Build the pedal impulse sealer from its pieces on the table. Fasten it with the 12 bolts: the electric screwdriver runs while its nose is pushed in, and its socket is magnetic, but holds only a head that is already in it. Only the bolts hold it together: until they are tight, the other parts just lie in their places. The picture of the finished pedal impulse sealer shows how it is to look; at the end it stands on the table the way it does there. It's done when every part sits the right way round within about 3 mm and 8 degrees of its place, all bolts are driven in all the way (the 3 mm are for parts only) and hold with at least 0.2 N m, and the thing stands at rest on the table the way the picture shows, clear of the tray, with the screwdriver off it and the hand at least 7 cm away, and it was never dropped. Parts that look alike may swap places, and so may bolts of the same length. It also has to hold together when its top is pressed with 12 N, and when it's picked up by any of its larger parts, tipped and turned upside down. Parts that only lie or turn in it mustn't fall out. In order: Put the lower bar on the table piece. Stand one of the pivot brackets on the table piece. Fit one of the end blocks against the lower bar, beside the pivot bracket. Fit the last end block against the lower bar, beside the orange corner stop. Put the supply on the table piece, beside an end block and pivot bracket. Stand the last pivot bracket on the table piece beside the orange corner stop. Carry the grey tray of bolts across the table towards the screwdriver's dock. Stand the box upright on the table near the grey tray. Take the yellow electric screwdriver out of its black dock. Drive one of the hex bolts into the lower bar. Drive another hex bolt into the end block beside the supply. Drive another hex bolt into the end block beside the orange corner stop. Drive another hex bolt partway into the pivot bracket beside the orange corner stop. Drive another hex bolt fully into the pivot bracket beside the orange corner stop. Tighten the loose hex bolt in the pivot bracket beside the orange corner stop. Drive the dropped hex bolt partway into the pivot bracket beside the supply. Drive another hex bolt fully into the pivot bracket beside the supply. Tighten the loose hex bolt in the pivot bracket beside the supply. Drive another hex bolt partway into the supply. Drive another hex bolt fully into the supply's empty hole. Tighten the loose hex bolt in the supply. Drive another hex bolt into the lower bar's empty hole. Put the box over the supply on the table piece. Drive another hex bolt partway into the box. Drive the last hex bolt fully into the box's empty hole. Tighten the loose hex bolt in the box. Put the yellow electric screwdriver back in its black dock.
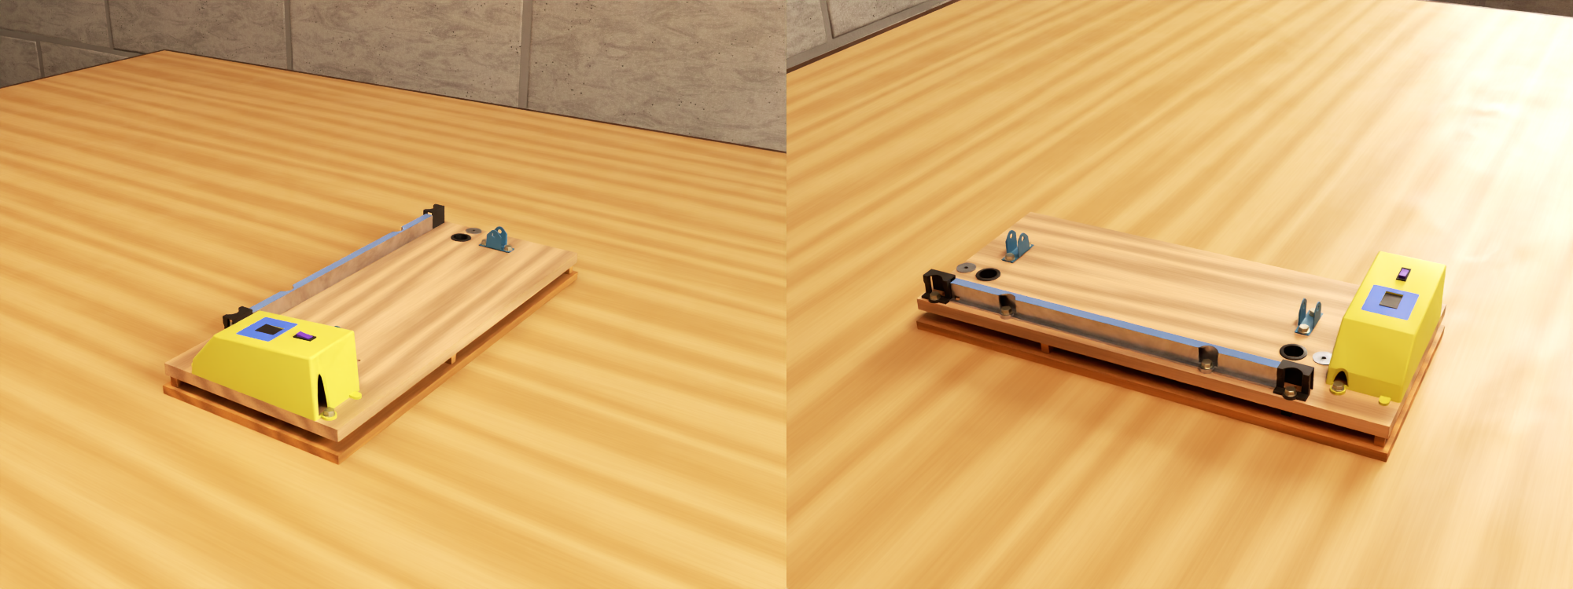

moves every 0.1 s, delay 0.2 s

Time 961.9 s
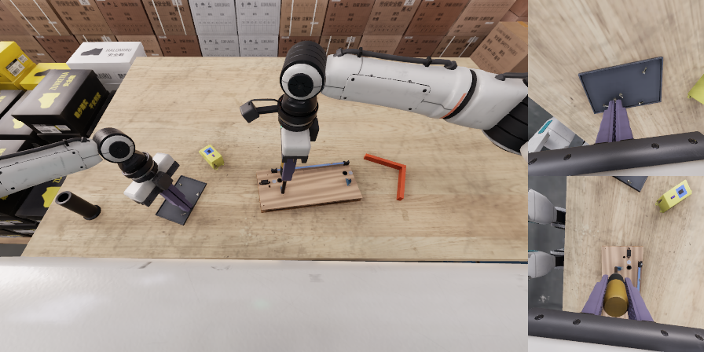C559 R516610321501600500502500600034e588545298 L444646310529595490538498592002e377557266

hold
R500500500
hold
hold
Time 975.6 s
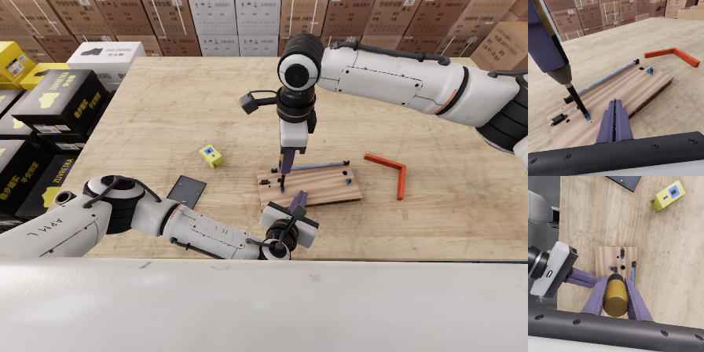C559 R516610326501600500501500600034e586545299 L530640317541552575588499453002e435584287

R501498500
R500499500
hold
hold
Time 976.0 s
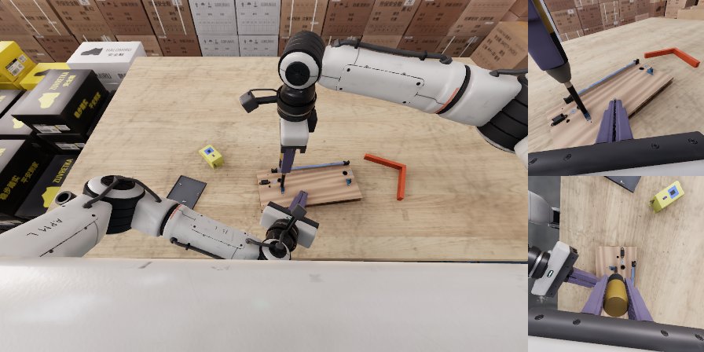C559 R516609326500600500502500600034e586545299 L530640317541552575588499453002e435584286

hold
hold
hold
hold
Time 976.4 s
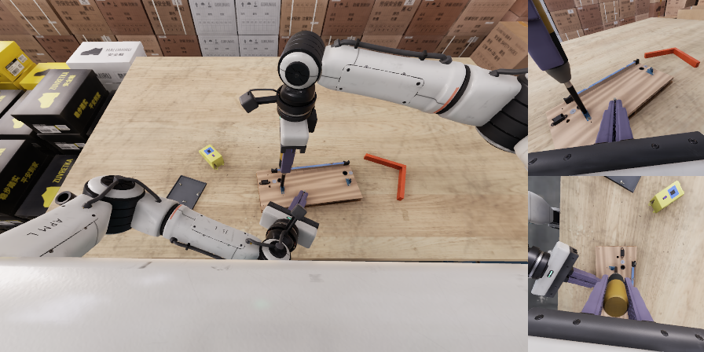C559 R516609326501600500502500600034e586545299 L530640317541552575588499453002e435584286

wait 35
R500499499
R500497499
R500495500
R500491500
R500488500
R500488500
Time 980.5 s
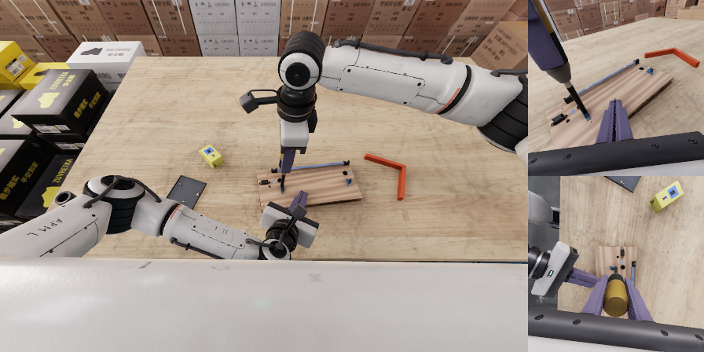C559 R516609325500600501502499600034e586545299 L530640317541552575588499453002e435584286

R501487500
R504485499
R508481497 L499502500
R515480494e514487496 L499501500
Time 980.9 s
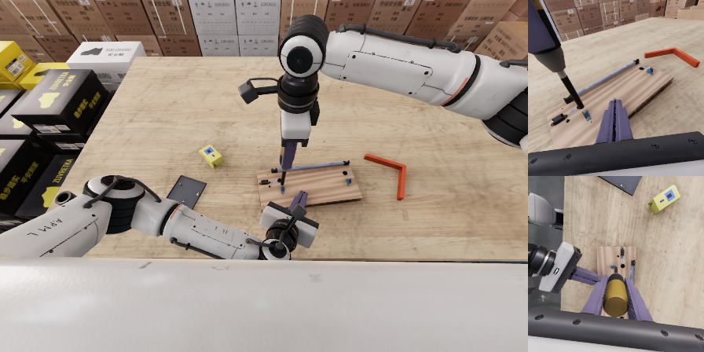C559 R516603325501600500502500600034e586543299 L530640317541552575588499453002e435584286

R524482490499501500500 L499499500
R527488488 L499496500
R525497489500501500500 L499494501
R520504491 L499495501
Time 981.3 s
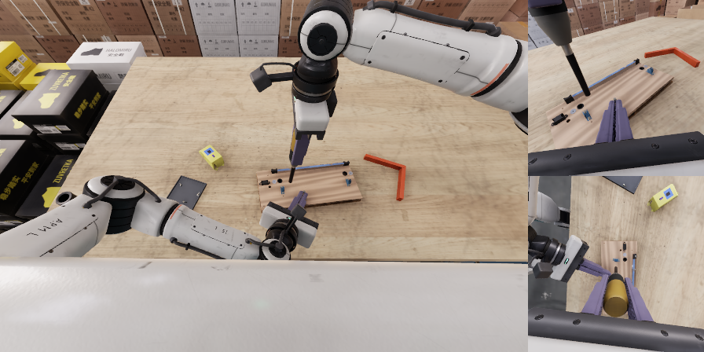C559 R523596323500600500503500600034e593539297 L530641317541552575588499453002e435584286

R511505495
R504503498
R501502499
hold
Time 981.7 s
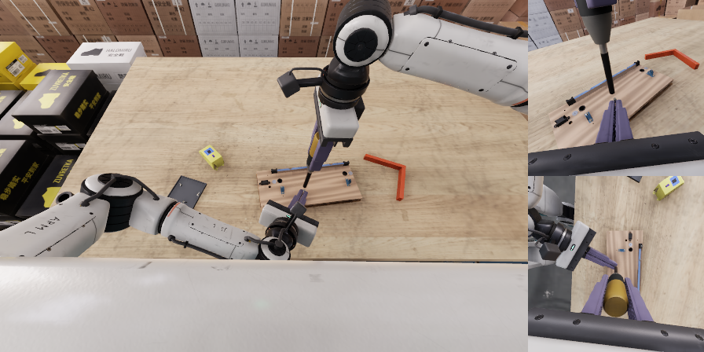C559 R531596319500600500504500600034e601539292 L530638317541552575588499453002e435583287

L500499499
hold
hold
hold
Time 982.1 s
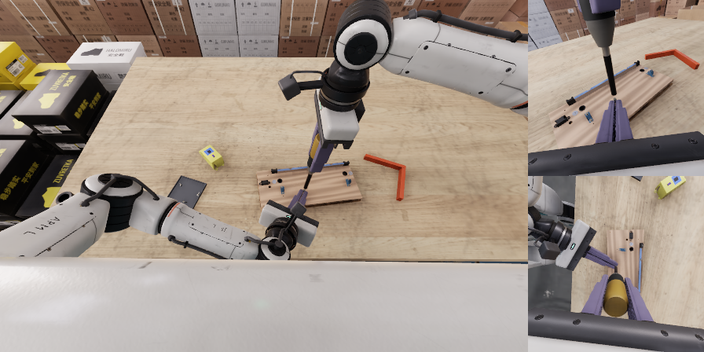C559 R531597319500600500504500600034e601540292 L530638317541552575588499453002e435583287

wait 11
R500501500
R500504500
R500506500
R500506500
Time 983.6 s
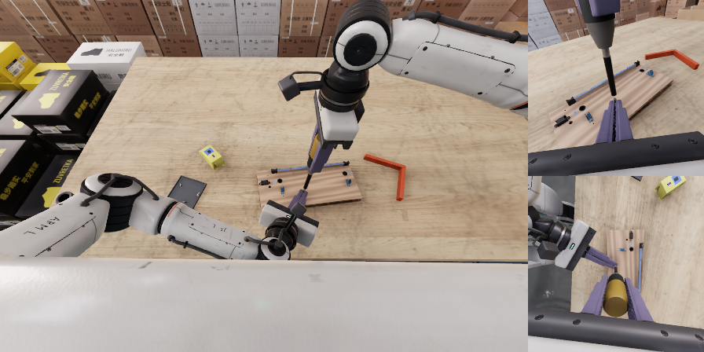C559 R531598319500600500504500600034e601540292 L530638317541552575588499453002e435583287

R500504500
R500502500
hold
hold
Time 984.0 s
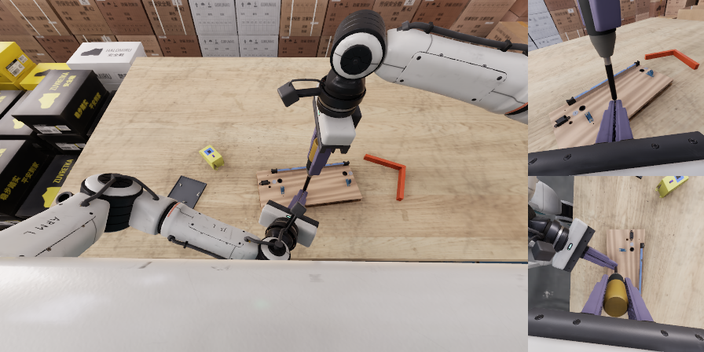C559 R531601319500600500504500600034e601541292 L530638317541552575588499453002e435583287

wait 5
R500499500500508500500
R500500500500519500500
R500500499500525500500
R500499500500526500500
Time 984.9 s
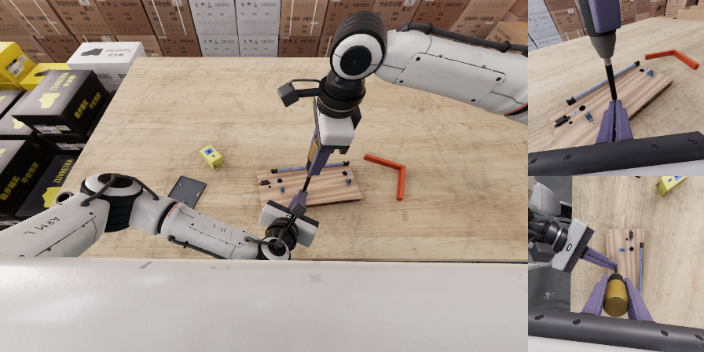C559 R531601319500600500509500600034e601542292 L530638317541552575588499453002e435583287

R500499500500526500500e499498501
R500500500500526500500
R500499500500518500500
hold
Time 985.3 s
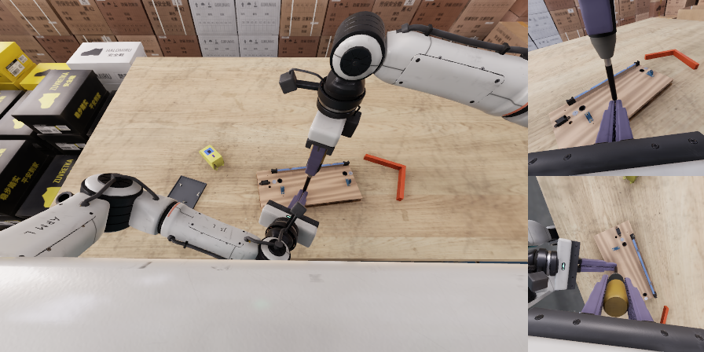C559 R531601319500600500547500588034e601542292 L530638317541552575588499453002e435583287

hold
hold
hold
R500499500500505500500
R500499500500516500500
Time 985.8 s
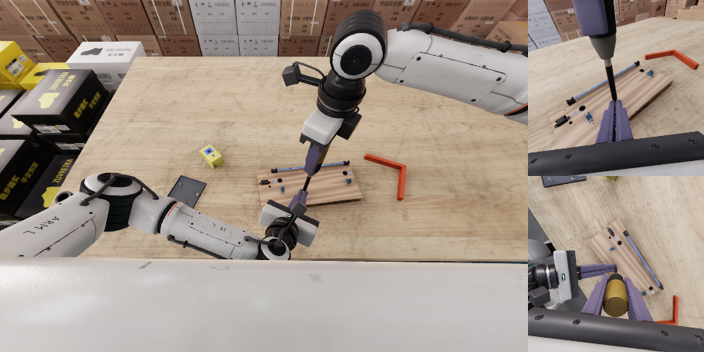C559 R531600319500600500560500580034e601542292 L530638317541552575588499453002e435583287

R500499500500524500500
R500500500500526500500
R500499500500526500500 L500500500501500501490
R500499500499526500500
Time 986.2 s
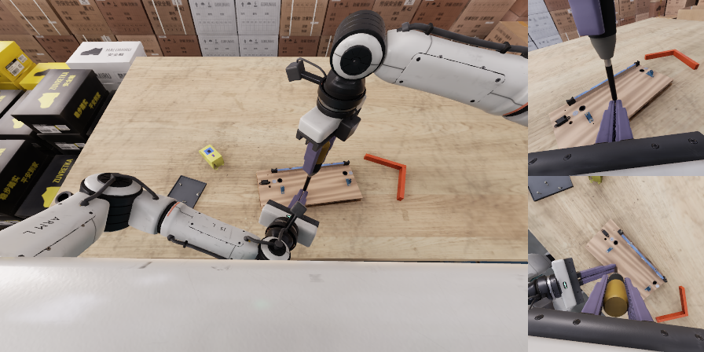C559 R531600318500600500576500565034e601542292 L530638317541552575588499453001e435583287

R500499500499521500500 L500500500500500500500
R500499500500510500500 L500500500499500500504
R500500499 L499500500500500500490
R500499499500500500500
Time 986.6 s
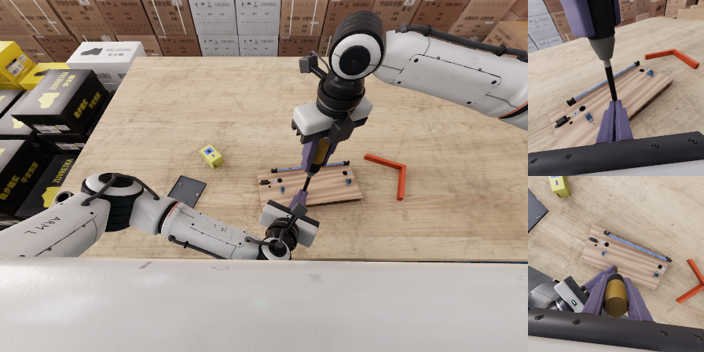C559 R531601319500600499594500533034e601543292 L530638317541552575588500453000e435583287

hold
hold
hold
hold
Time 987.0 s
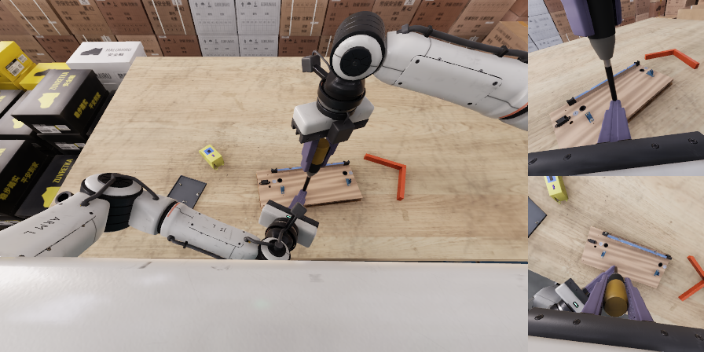C559 R531601319500600500595501531034e601544292 L530638317541552575588500453000e435583287

hold
hold
hold
hold
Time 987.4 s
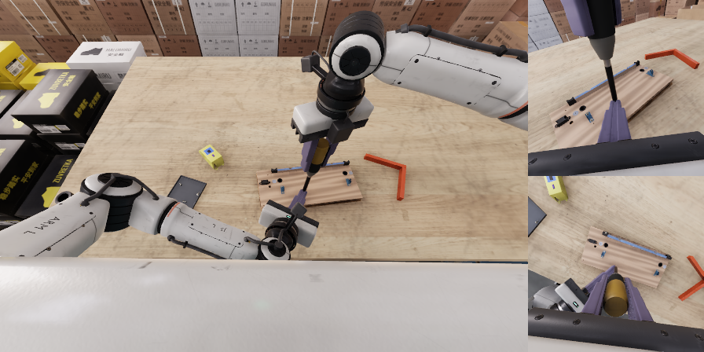C559 R531601319500600500595500531034e601543292 L530638317541552575588500453000e435583287

hold
hold
hold
hold
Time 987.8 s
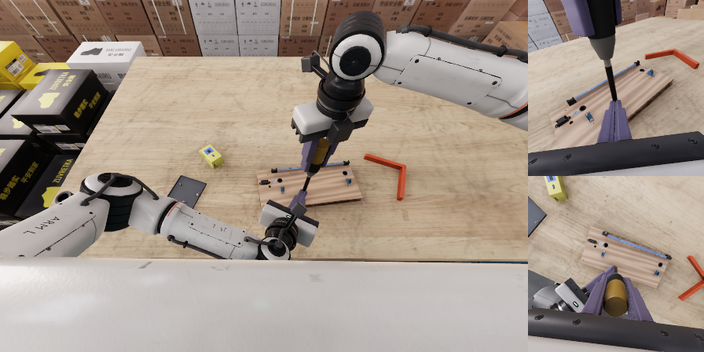C559 R531601319500600500595500531033e601543292 L530638317541552575588500453000e435583287

hold
hold
hold
hold
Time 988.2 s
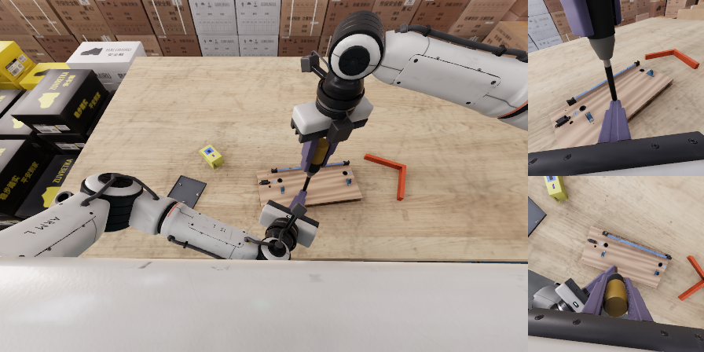C559 R531601319500600500595500531034e601543292 L530638317541552575588500453000e435583287

R500499500499500499500
hold
R501499499500494500500
R501498499500483499500e501495500
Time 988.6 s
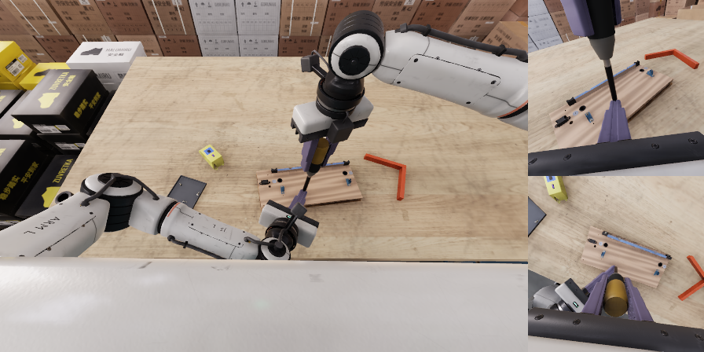C559 R531601319501600499595500531034e600543293 L530638317541552575588500453000e435583287

R500498499500477499500
R500498500499476499500
R500499500499482499500 L500501500
R500498500499492500500 L500500501499499500504
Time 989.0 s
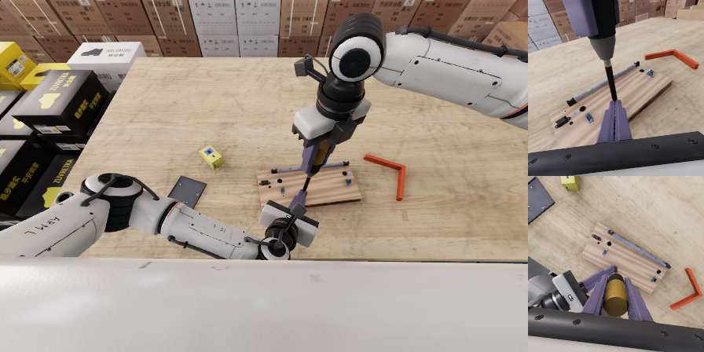C559 R531601318500600500586500551034e601543292 L530638317541552575588500452001e435583287

L500500500499499500490
R500499499 L500500500500500500500
hold
hold
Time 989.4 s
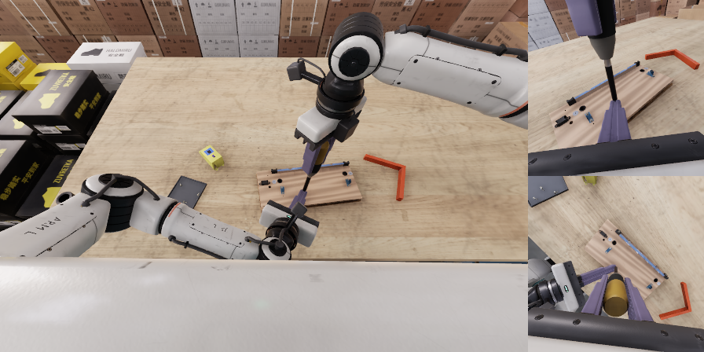C559 R531601319500600499577500564034e601543292 L530638317540553575588499453000e435583287

hold
hold
hold
hold
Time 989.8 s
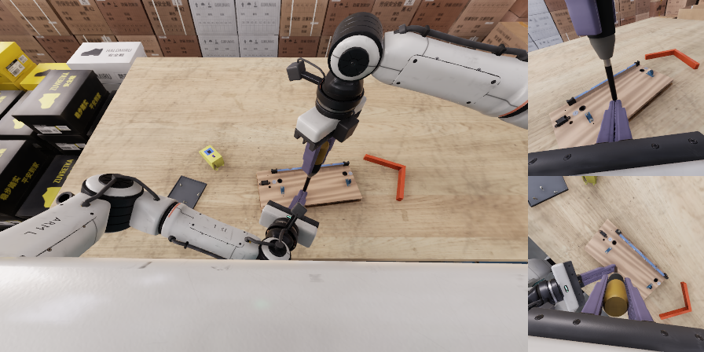C559 R531601319500600499577500564034e601543292 L530638317540552575588499453000e435583287

R500499499500500500500
hold
hold
hold
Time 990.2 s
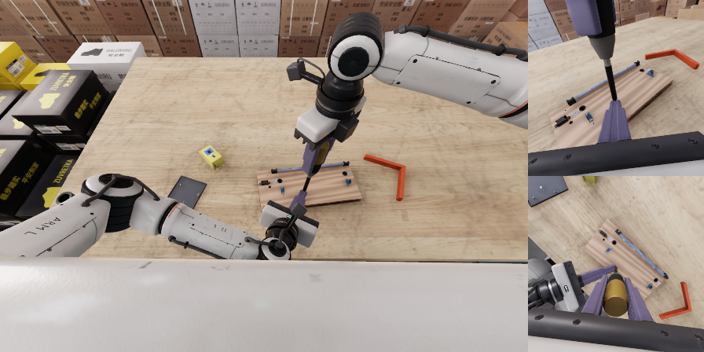C559 R531601318501600500577500564034e601543292 L530638317540552575588499453000e435583287

hold
hold
hold
hold
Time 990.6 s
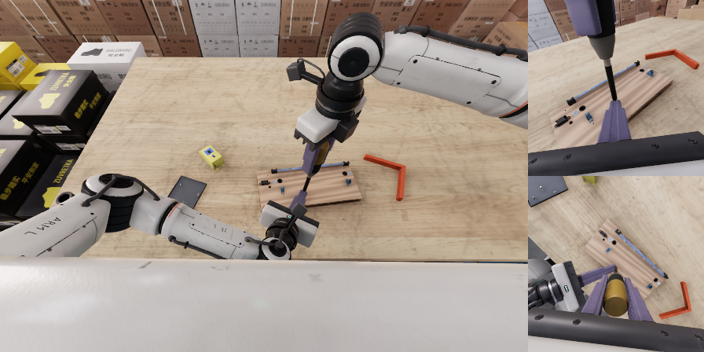C559 R531601318501600500577499564034e601543292 L530638317540552575588499453000e435583287

hold
hold
L500500500
hold
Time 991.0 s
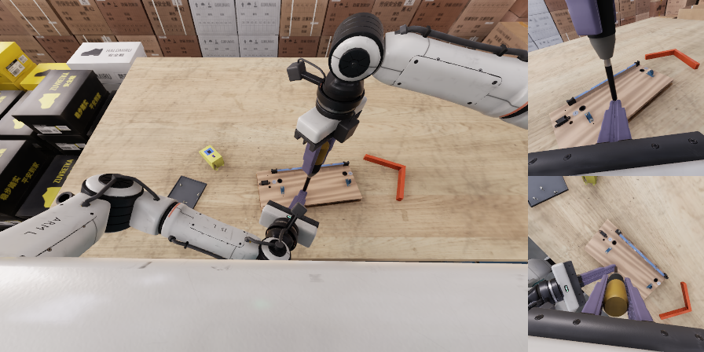C559 R531601318500600500577500564034e601543292 L530638317540552575588499453000e435583287

hold
hold
hold
hold
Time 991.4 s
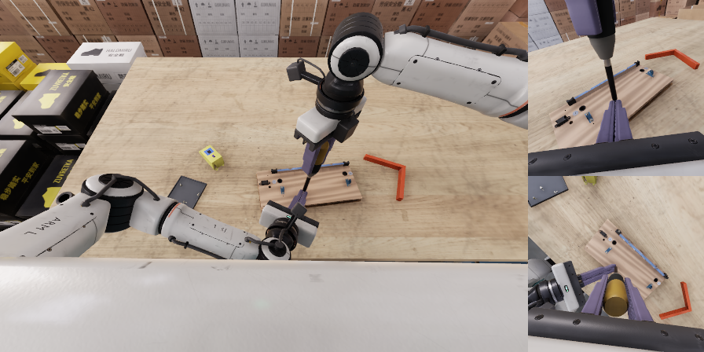C559 R531601318501600500577500564034e601543292 L530638317540552575588499453001e435583287

R500499500
L500500500500500500504
L500500500
hold
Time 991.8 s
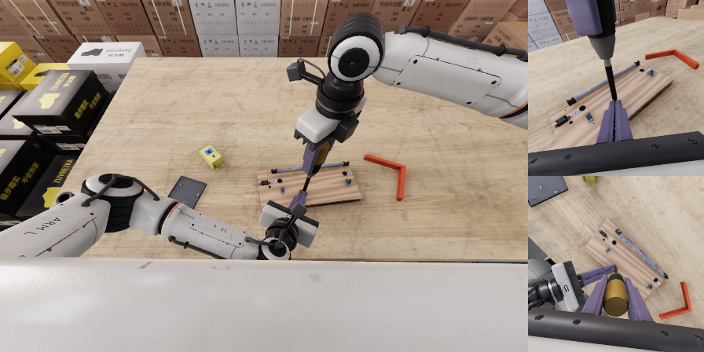C559 R531601318501600500577500564034e601543292 L530638317540552575588499453001e435583287

hold
hold
hold
hold
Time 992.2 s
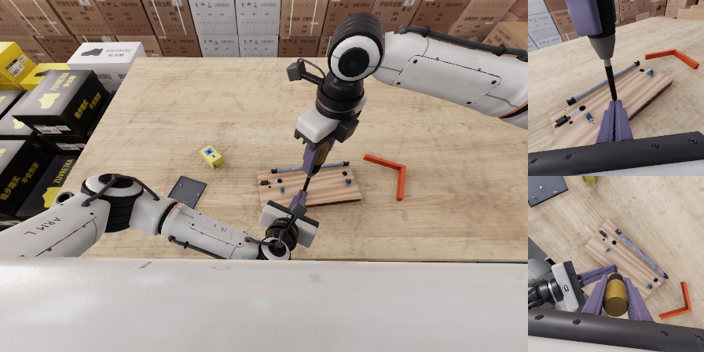C559 R531601319501600500577500564034e601543292 L530638317541552575588499453001e435583287

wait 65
L500500500500500500515
L500500500500500500508
hold
hold
hold
L500500500
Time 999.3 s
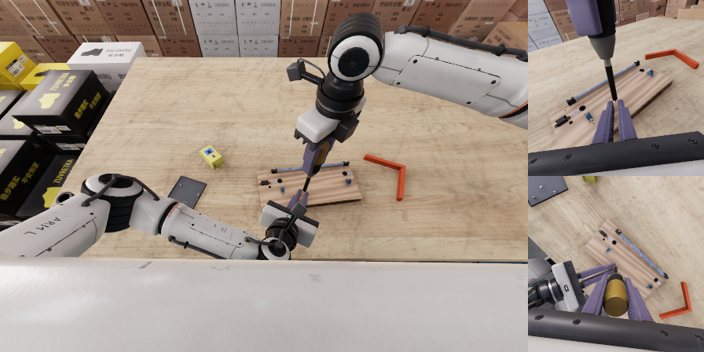C559 R531601318501600499577500564034e601543292 L530638317541552575588499453009e435583287

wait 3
R500497500
R500495500
R500493500 L500500500
R500491500
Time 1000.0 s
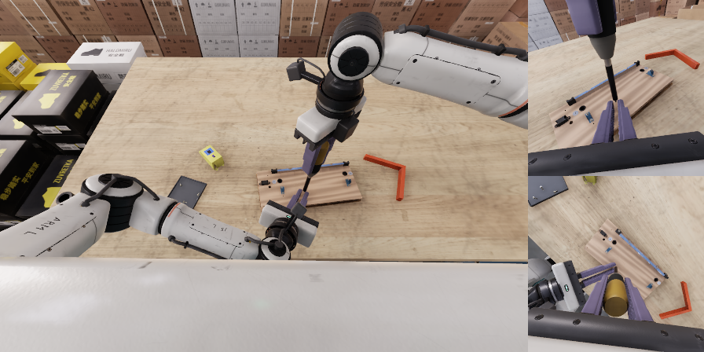C559 R531601318501600499577500564034e601543292 L530639317541552575588499453009e435583287

R500492500
R500494500
R500496500
hold
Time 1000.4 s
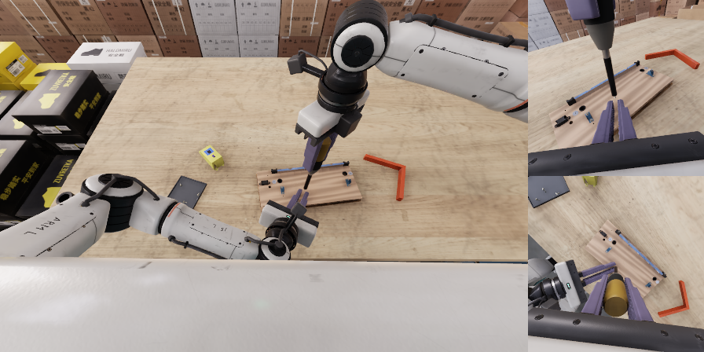C559 R531598319501600499577500564034e601541293 L530639317541552575588499453009e435583287

hold
hold
hold
hold
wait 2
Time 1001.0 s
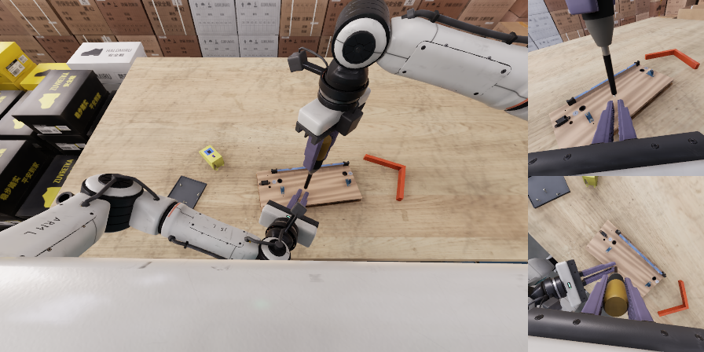C559 R531597319501600499577500564034e601541293 L530639317541552575588499453009e435583287

hold
hold
hold
hold
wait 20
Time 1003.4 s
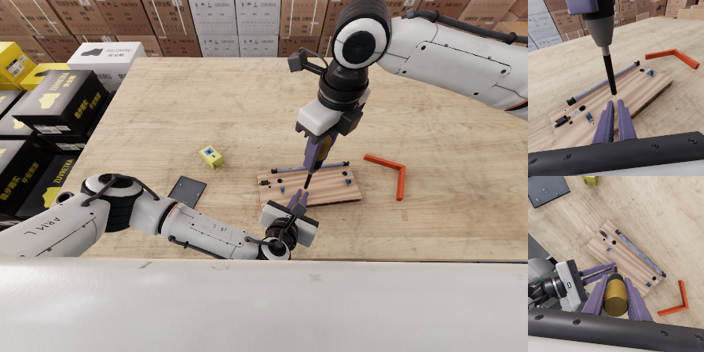C559 R531597319501600499577500564034e601541293 L530639317541552575588499453009e435583287

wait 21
L499499500
R500496500 L495497500497498498500
R500493500 L490493499492495494500
R500491499 L481488499486491490500
R499491500500501500500 L472485499480487488500
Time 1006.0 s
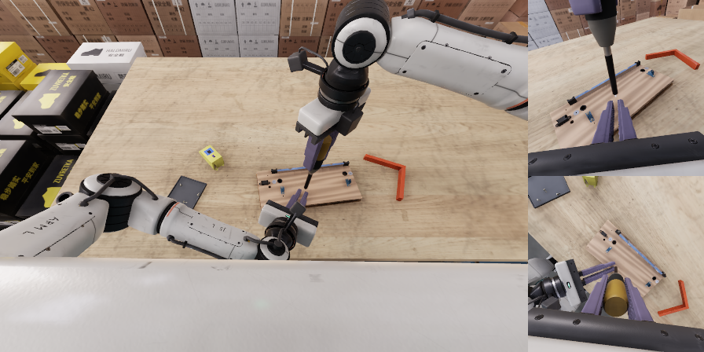C559 R531597319501600499577500564034e600541293 L529638317540553574589497454009e434583287

R495494502500505500500 L464486499477484486500
R489499505500510500500 L458490499477482486500
R478504510500518500500 L454496499477482487500
R469507514500525500500 L452500499477481488500
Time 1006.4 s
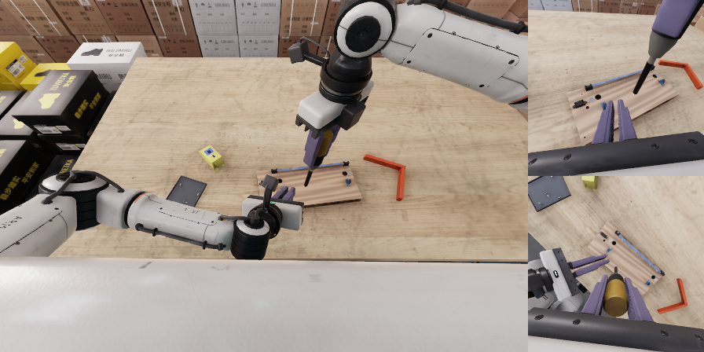C559 R530594319500600499579500561034e600540293 L517632317538566565592471476009e419580286

R463509516501529500500e465502514 L451502499478481490500
R462510517501529501500 L451503499479481492500
R468511515501526501500 L451503499480480493500
R476513511501521501500 L451502500480479494500
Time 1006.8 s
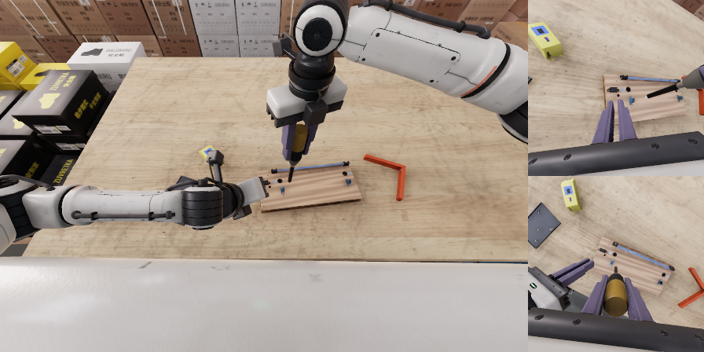C559 R518597324501600499595500530034e587541299 L496631316535580549586452516009e399574279

R486513506501512500500 L451501499480479495500
R495511502500505500500 L451502499480478496500
R499507501 L452504498479476497500
R500503501 L454507497479475498500
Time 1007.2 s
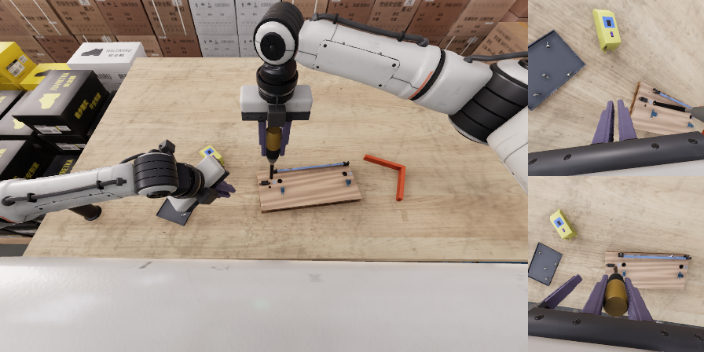C559 R507603329500600499600500500034e576544302 L474632316530589533570456556009e384565270

R500500500500500500500 L457512497479475500500
L461516496479475501500
L470518497483479501500
L479518498488484502500
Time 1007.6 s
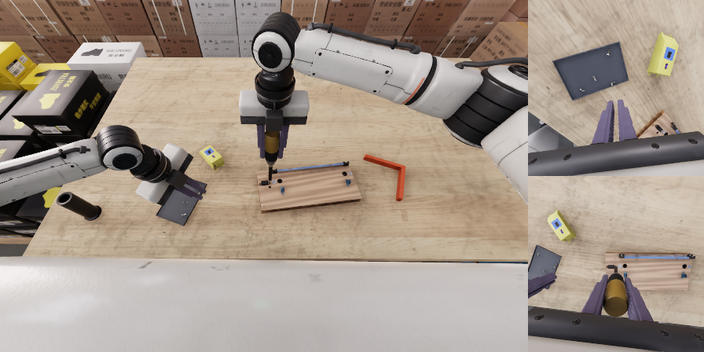C559 R506605330500600499600500498034e576545301 L454635316524596514540477589009e378560265

L488515498492491502500
L495510499496496501500
hold
L500501500
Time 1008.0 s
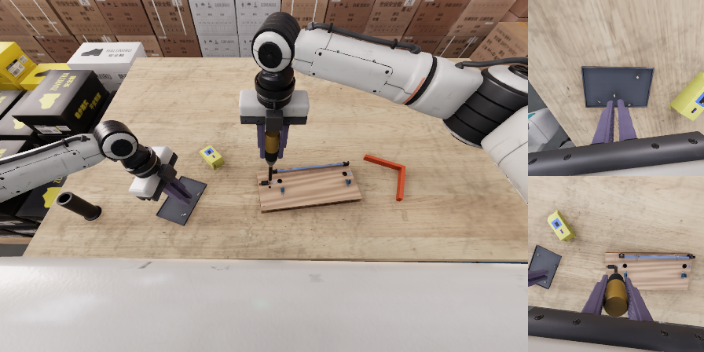C559 R506605330500600499600500498034e576545301 L444642315521598499516498599009e378561265

hold
hold
hold
hold
hold
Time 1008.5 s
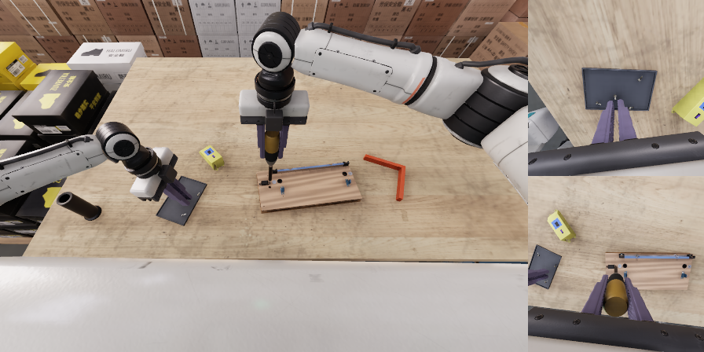C559 R506605330500600499600500498034e576545301 L443644315520598498515498599009e379561265

hold
hold
hold
hold
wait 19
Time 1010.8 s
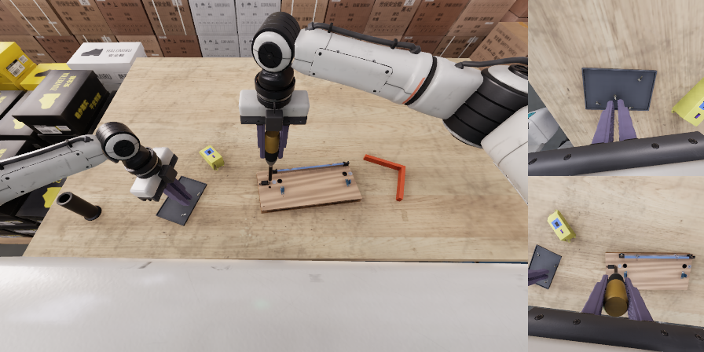C559 R506605330500600499600500498034e576545301 L443643315520598498515498599009e379561265

hold
hold
hold
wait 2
R499501500 L500502500
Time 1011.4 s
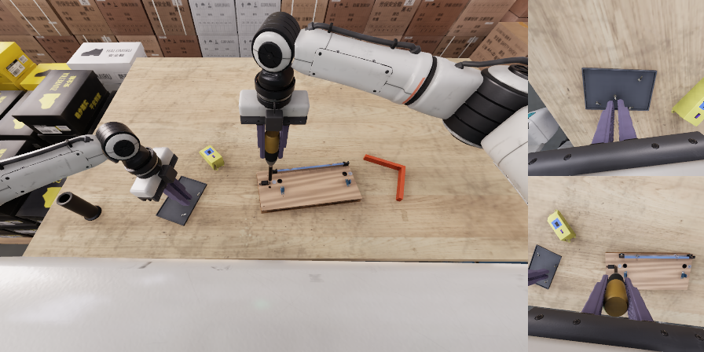C559 R506605330500600499600500498034e576545301 L443643315520598498515498599009e379561265

R499503500 L501505500
R498504500 L501507499
R498504499 L500507500
R499503499 L500506500e499499502
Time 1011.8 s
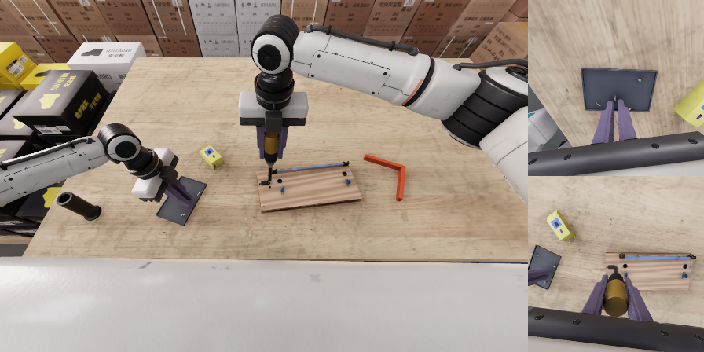C559 R506606330500600499600500498034e575546301 L444645315520598498515498599009e379562265

R500503500e501499501 L500504500
hold
R500500500
hold
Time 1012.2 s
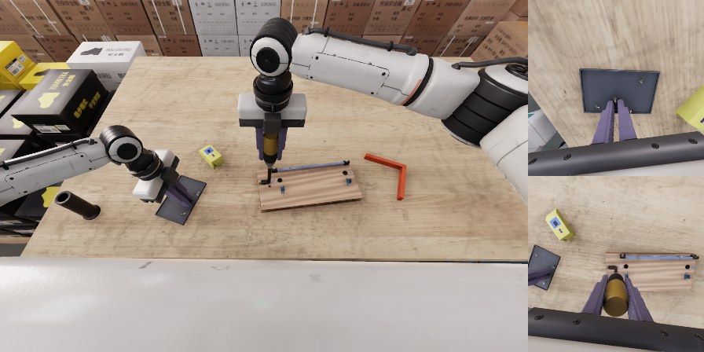C559 R505607330500600499600500498034e575545302 L444645315520598499515498599009e379561266

R500500500
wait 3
L499501500500499500497
hold
R500501500
